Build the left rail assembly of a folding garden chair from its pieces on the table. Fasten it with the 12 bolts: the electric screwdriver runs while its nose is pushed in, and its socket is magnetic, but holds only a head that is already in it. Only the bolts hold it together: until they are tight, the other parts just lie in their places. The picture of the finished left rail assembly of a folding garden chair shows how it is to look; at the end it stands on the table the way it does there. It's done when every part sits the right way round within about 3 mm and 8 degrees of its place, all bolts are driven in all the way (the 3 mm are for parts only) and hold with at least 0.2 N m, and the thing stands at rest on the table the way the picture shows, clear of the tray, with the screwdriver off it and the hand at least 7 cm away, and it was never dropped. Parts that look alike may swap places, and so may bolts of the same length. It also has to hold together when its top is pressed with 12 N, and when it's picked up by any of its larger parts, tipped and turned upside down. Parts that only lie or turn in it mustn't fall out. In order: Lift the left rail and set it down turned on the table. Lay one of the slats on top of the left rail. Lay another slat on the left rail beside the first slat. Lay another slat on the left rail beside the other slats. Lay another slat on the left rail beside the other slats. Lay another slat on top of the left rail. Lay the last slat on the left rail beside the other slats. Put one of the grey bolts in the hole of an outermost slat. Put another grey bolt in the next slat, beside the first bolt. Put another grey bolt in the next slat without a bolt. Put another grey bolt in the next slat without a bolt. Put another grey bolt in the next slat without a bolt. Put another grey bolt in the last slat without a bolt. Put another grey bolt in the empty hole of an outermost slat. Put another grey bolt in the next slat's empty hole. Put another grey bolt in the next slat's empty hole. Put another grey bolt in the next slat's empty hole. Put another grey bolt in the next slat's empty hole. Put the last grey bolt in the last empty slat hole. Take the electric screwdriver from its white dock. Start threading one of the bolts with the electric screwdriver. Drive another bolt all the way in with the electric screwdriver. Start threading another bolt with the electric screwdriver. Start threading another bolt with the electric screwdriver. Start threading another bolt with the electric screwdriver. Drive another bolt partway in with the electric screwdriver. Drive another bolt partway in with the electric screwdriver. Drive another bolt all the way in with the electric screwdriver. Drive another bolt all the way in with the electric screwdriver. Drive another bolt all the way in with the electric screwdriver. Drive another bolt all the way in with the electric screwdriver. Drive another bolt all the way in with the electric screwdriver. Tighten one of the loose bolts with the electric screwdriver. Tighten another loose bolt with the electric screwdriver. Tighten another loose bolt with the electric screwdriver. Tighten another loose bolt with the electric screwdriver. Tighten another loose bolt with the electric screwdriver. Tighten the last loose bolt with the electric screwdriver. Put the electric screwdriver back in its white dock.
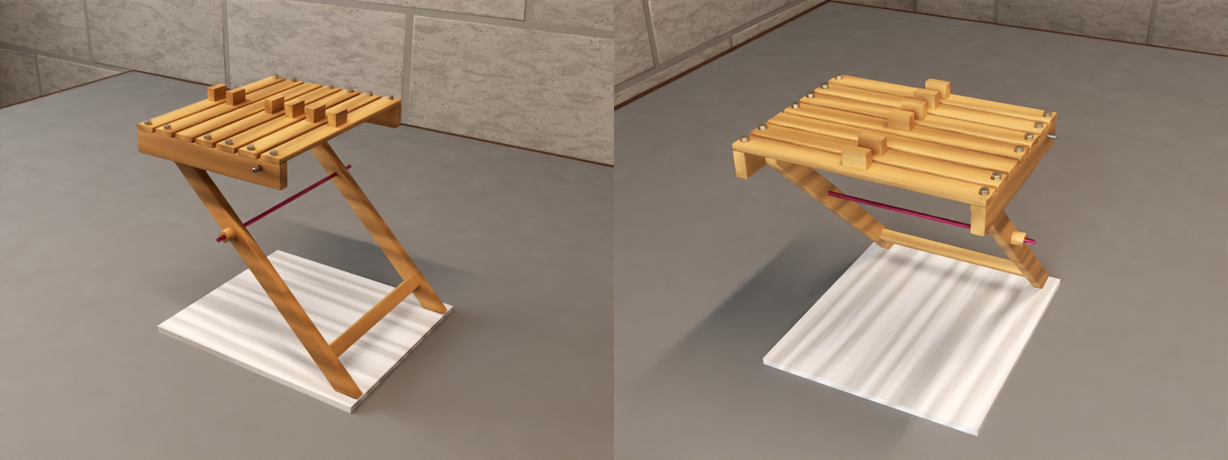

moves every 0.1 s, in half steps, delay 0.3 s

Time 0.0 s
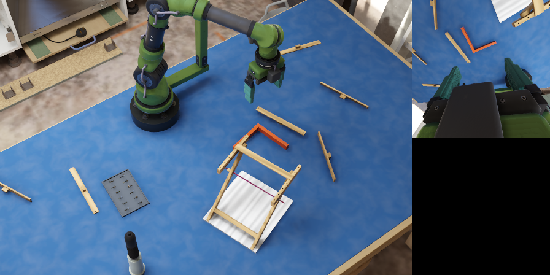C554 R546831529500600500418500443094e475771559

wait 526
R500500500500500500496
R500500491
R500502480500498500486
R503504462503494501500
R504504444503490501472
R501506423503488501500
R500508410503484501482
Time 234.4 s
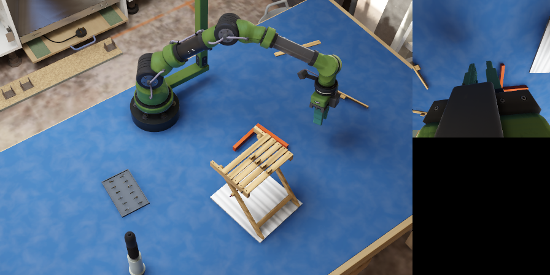C554 R597872536503599490443493418023e521798561

R537524606517502493500
R535522605518502492500e516524506
R532520608518502492500e514526507
R527518608517502493500e514526507
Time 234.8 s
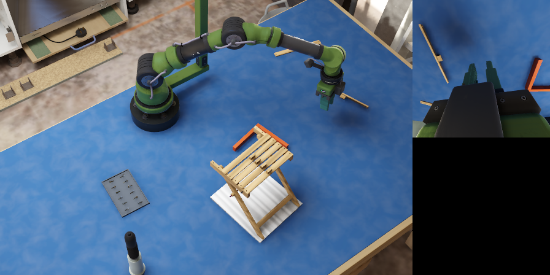C554 R605879558507600500443504418023e525804564

R522520606517502495500
R517528589515502495500e514526507
R511536570513502494500
R507536536
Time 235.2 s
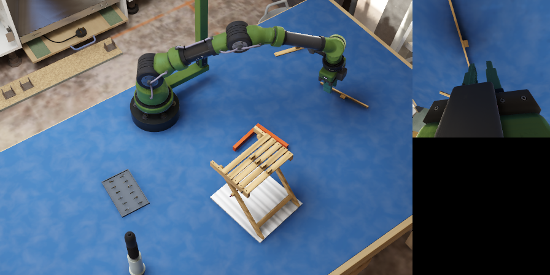C554 R612883581512598512442517420023e529810566

R502528514
R501516502
hold
hold
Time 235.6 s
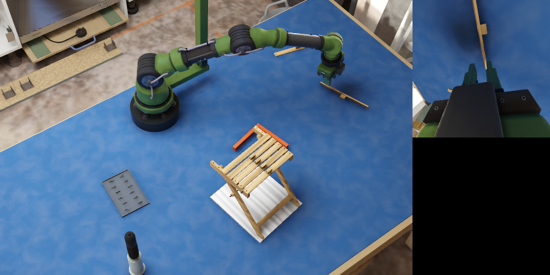C554 R614890593515597519442524422023e531815568

hold
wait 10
R497502499
R497510497
R497516497
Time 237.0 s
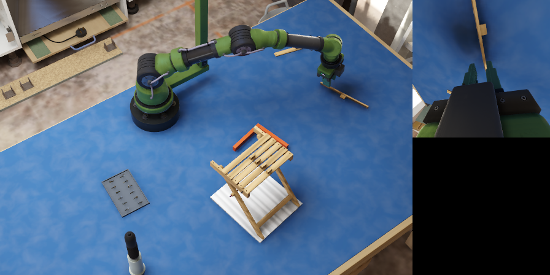C554 R614892593515597519442525422023e532816568

R496520500
R498520501
R501520502
R501518502
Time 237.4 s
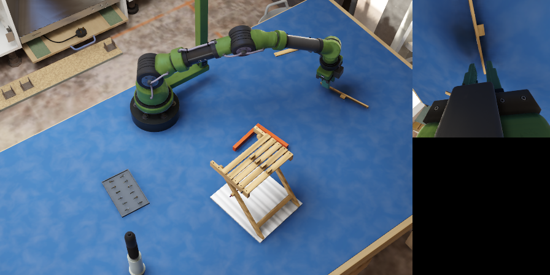C554 R613894593515597519442524422023e532816567

R501514502
R501510502
hold
hold
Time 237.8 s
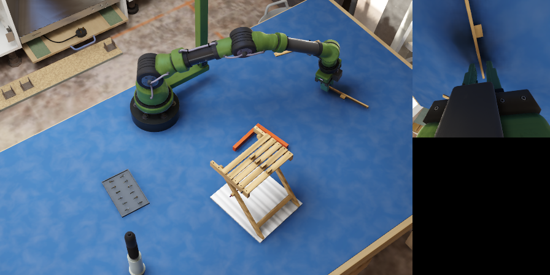C554 R613898593515597519442524422023e532818567

R500500500500498500477
hold
hold
hold
hold
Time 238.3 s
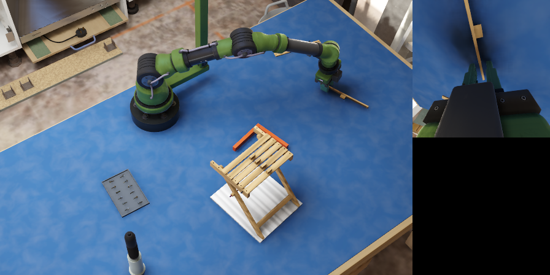C554 R613899593515597519442525422023e533818568

hold
hold
hold
hold
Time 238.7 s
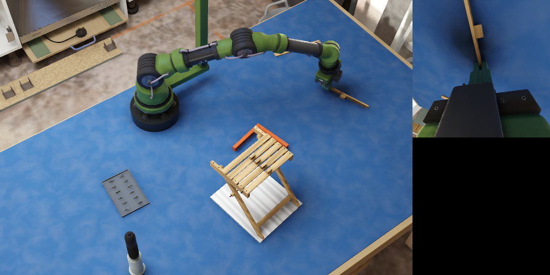C554 R613899593515597520443525422004e533818568

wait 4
R499494498
R499484498
R483474492499502503500
R465468485493500505500
R440478474489500509500
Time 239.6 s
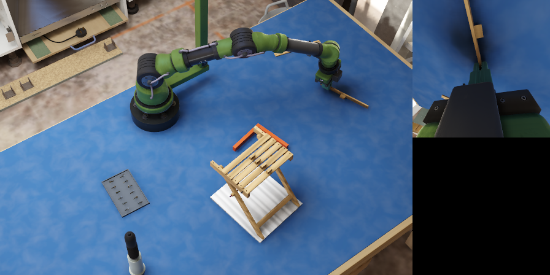C554 R613898593515597520443524422004e533818567

R422492466485500511500
R413502460486500513500
R411502460484500513500
R418504462486500513500e467456488
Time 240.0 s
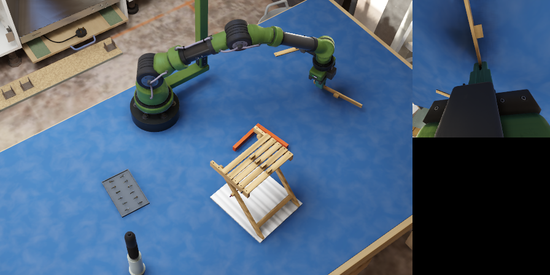C554 R604893589511598514441518421004e528809567

R427506468487500510500
R451516478491500508500e487486490
R479528492
R495528498
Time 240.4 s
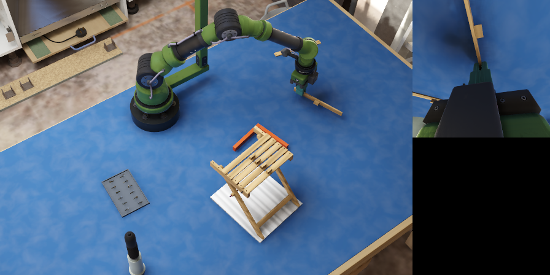C554 R586894581503600504440505420004e520797565

R500520500
R500510500
hold
hold
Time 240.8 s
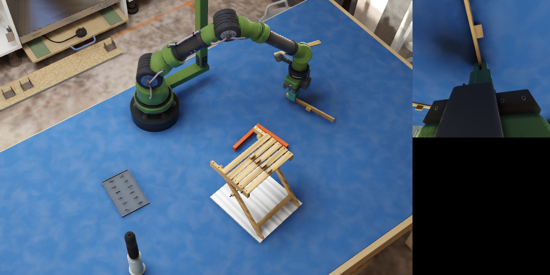C554 R581899579500600501440501420004e519796564

hold
hold
R500504500500500500528
hold
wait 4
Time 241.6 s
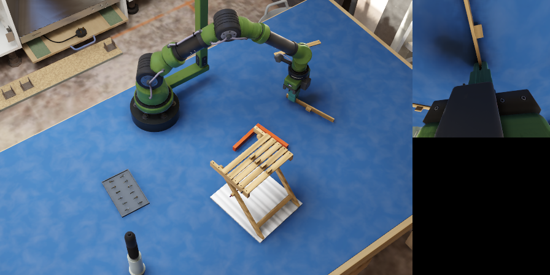C554 R581899579500600501440501420008e520797564

hold
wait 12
R500496500
R500488500
R503474497500496500504
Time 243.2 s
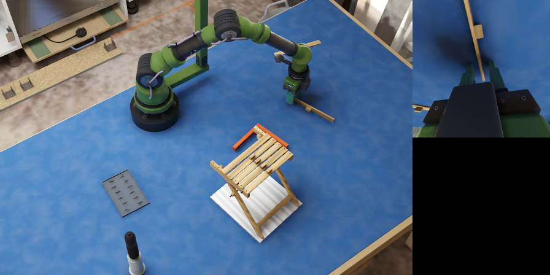C554 R581900579500600501440501420032e520797564

R507458486504488498500
R511450476508474499500
R518454466510456498500
R519470463508442499507
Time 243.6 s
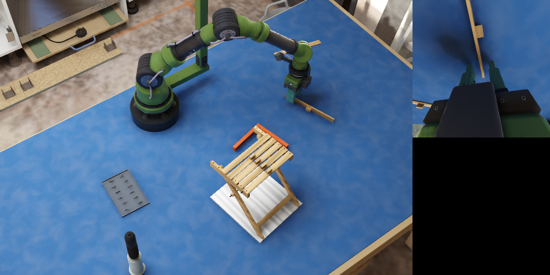C554 R581896579500600501442501418032e519796564

R513490470504438498500
R510502478500436500510
R510504483499434498500
R510500483499434498500
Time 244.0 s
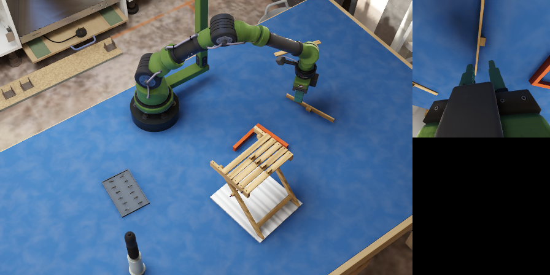C554 R585887572500600507473507404033e517794556

R510492483500436496500
R513486484500436496500
R515482485498436496500
R515482489496436495505
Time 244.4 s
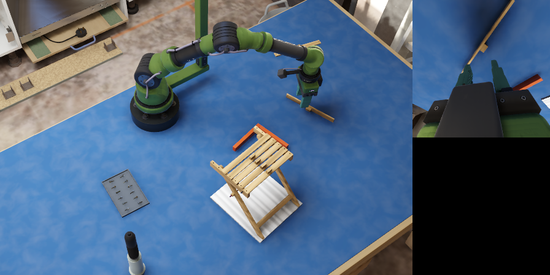C554 R587887568499600506521507402042e519797552

R515484494494436496500
R513496499492444497500
R508520499495462498500
R504536500497480499497
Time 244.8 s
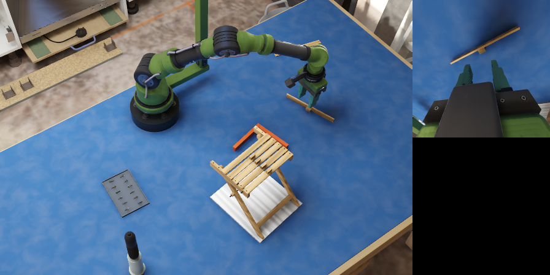C554 R590884565500600504564503423042e519799549

R502534499
R500522500
R500510500
hold
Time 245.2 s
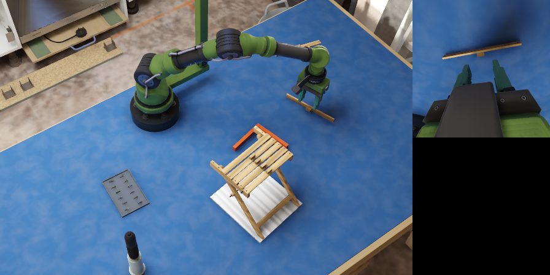C554 R592888565500600501581500441045e521801549

hold
hold
hold
hold
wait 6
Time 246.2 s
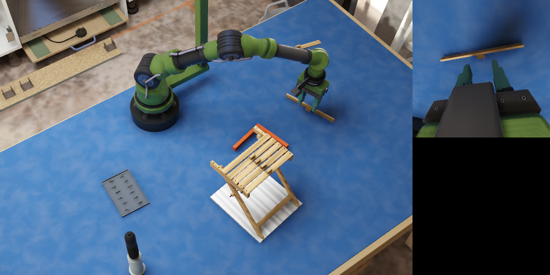C554 R592890565500600501580500440044e522802549

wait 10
R499508498
R499518498
R499526498
R502528499
R503526501
R503520503
R506514508
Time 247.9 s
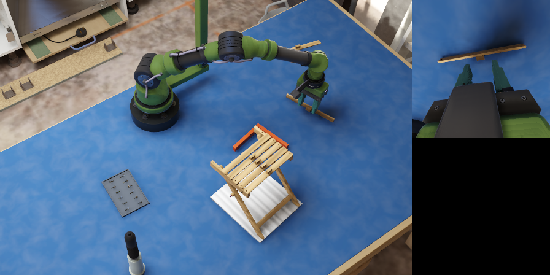C554 R592893564500600501580500440044e523803549

R510506513
R512500517
R512498517
R512500517
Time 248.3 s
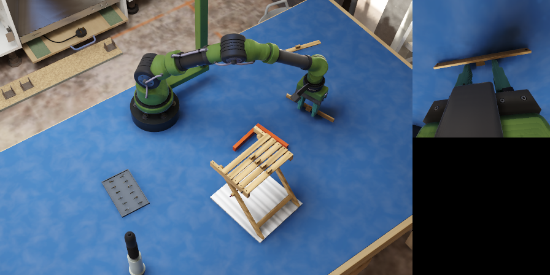C554 R592898565500600501580500440044e525806549

R513502516
R510504513
R506508508
R504508505
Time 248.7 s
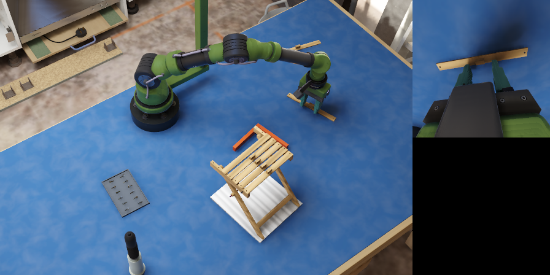C554 R595898569500600501580500440044e526808552

hold
hold
hold
hold
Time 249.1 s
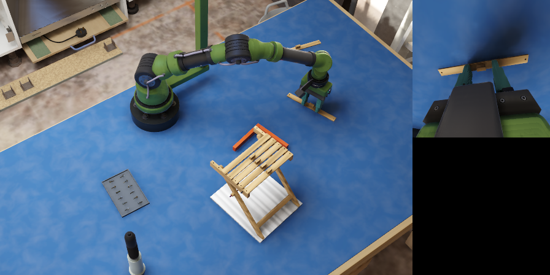C554 R597899571500600501580500440044e528810553

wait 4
R500502500500500500460
R500502500500500500460
R500500500500500500460
hold
R500500500500500500467
hold
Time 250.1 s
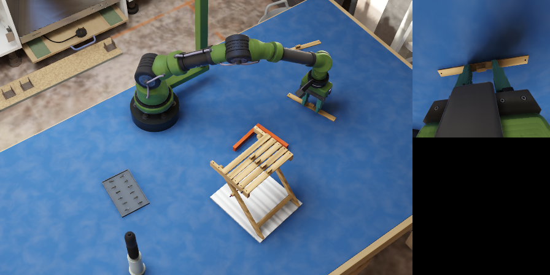C554 R597899571500600501580500440040e528810553

R500500500
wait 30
R500494500
R499482498
R497464493498504501500
R492444482498510501500
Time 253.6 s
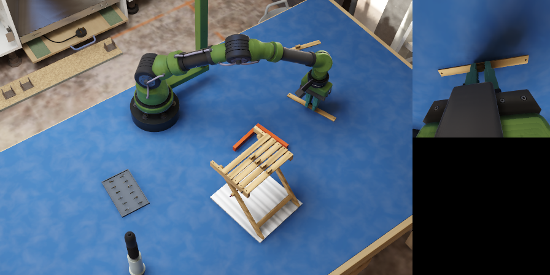C554 R597899571500600501580500440017e528810553

R488432462497520499500
R481428441496530500500
R474428426494536501500
R471428423494538501500
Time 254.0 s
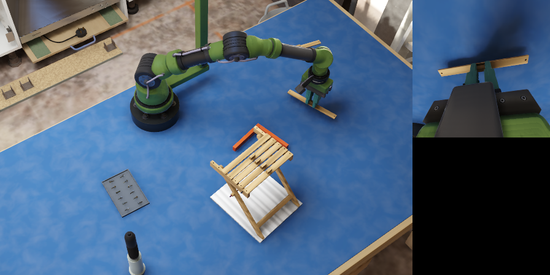C554 R596892569500600500578500438017e525806553

R471430423495538498500
R470428421494538496500
R466428423496538495500
R465428426495538493500
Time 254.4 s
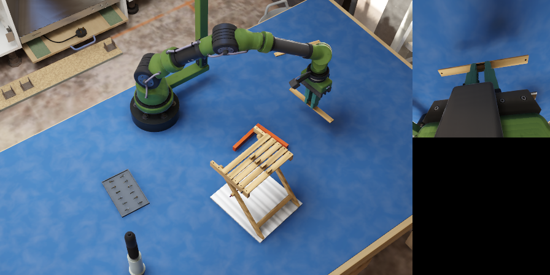C554 R591876555501600496561497421017e517796550

R462430427497536493500
R460430428497534493500
R455432428499534492500
R450436430499536492500
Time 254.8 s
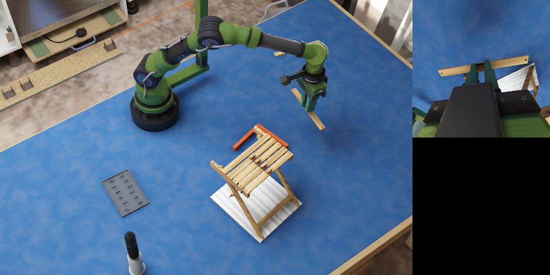C554 R584861538503600492536491407017e507787547

R442440432500538491500
R436446434501540493500
R428456435505542496500
R422468436507544497500
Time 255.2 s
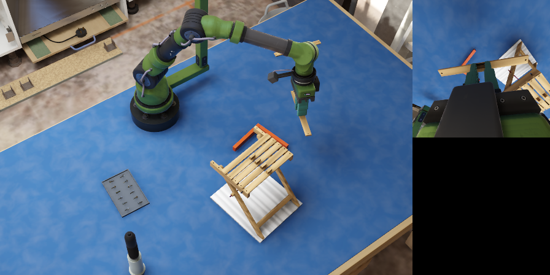C554 R574846523507599490510489401017e496780547

R416480436508548499500
R411490441510550502500
R407502447511552504500
R404512450511554506500
